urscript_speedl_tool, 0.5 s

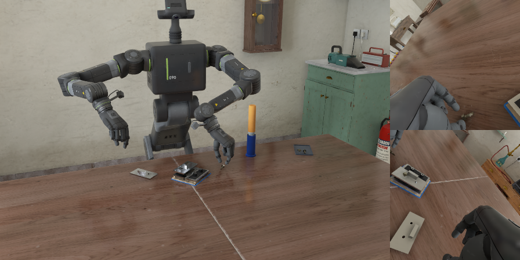R -300 519 1337, 1 100 0, 76 -1 -65, 18, tips 15 24 125, 15 69 125, 6 44 74, -9 40 66, -21 39 60. L 109 639 1425, 0 100 0, -84 0 54, 7, tips 15 -31 124, 16 -63 125, 6 -43 74, -10 -40 66, -21 -39 59. Base. Camera 671, -1 33 94, 100 2 0

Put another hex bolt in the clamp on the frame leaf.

speedl(in_tool([0.000, 0.000, 0.000, 0.00, 0.00, 0.00]), a=5) # right
rq_move(208) # right
set_thumb([0.000, 0.000, 0.000]) # right
set_index([0.000, 0.000, 0.000]) # right
set_middle([0.000, 0.000, 0.000]) # right
set_ring([0.000, 0.000, 0.000]) # right
set_little([0.000, 0.000, 0.000]) # right
speedl(in_tool([-0.001, 0.001, 0.032, 0.00, 0.00, 0.00]), a=5) # left
rq_move(237) # left
set_thumb([0.000, 0.000, 0.000]) # left
set_index([0.000, 0.000, 0.000]) # left
set_middle([0.000, 0.000, 0.000]) # left
set_ring([0.000, 0.000, 0.000]) # left
set_little([0.000, 0.000, 0.000]) # left
set_base([0.000, 0.000, 0.000])
